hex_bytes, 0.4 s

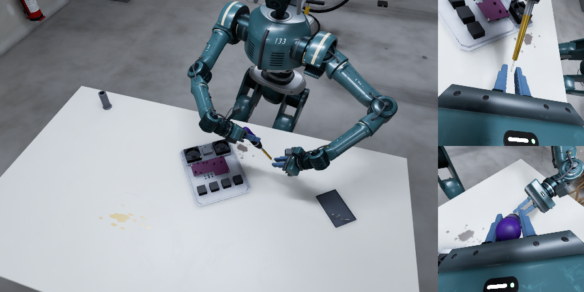R 141 925 774, 85 53 9, 38 -47 -80, 32. L 240 1039 737, -60 68 43, 45 -17 88, 16. Base. Camera 1136, 0 78 62, 100 0 0

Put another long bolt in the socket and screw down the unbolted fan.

7FE7BC7FD7F37FE7F2FFF7E78197BF8137F4811DBB800800800
